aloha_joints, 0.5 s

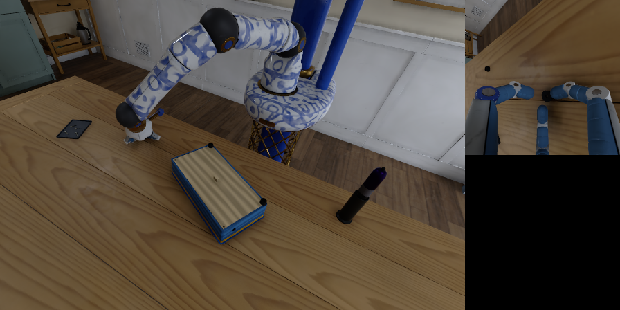R joints 13 73 -26 72 -16 53 -59, 434 -380 20, -46 -45 -76, 53 54 -65, 29, tips 0 -23 132, 20 11 133, -19 11 132. Torso joints 564. Base. Camera 890 211 577, -67 -30 -68, -48 87 9
[0.236, 1.282, -0.450, 1.254, -0.274, 0.927, -1.022, 0.21, 0.000, -0.023, 0.132, 0.020, 0.011, 0.133, -0.019, 0.011, 0.132, 0.564, 0.000, 0.000, 0.000]

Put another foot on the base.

[0.251, 1.302, -0.451, 1.249, -0.278, 0.904, -1.021, 0.15, 0.000, -0.020, 0.131, 0.017, 0.010, 0.132, -0.016, 0.010, 0.131, 0.564, 0.000, 0.000, 0.000]
